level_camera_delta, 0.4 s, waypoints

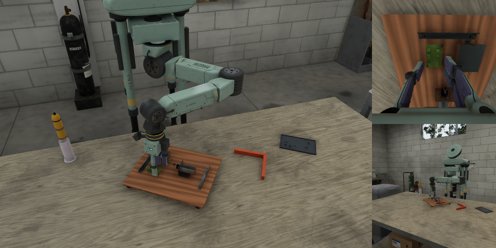R -115 730 748, 0 100 0, 34 0 94, 47. Base. Camera 779, -1 58 81, 100 1 0

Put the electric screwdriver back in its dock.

R500506500499501499500 B500500500
